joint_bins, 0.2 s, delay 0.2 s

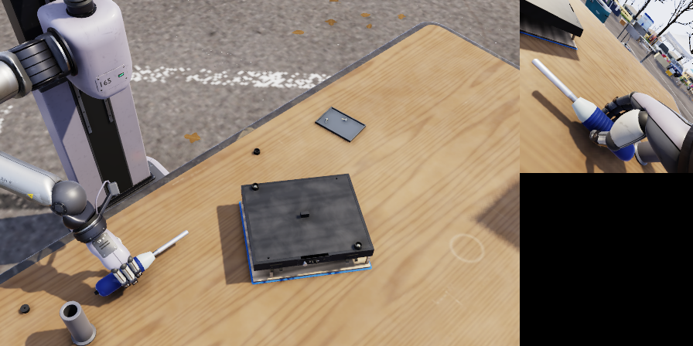R joints 126 64 42 104 -99 -38 47, 546 -245 805, 0 15 -99, 100 -1 0, 31, tips 13 20 104, 18 63 105, 3 64 106, -10 64 102. Torso joints 627. Base. Camera 1142 -426 1788, -48 43 -77, 66 75 1

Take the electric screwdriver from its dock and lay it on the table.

126 128 127 127 127 131 127 52 128 128 128 128 128 128 128 128 128 128 128 128 128 128 128 128
